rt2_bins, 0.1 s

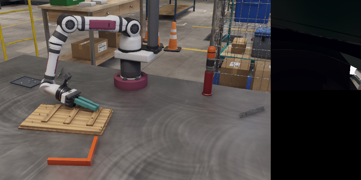R 351 12 798, 3 98 -18, -99 1 -11, 10. Camera 1176 582 1318, -82 -39 -41, -42 91 -1

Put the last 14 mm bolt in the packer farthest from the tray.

0 127 129 136 127 126 129 223
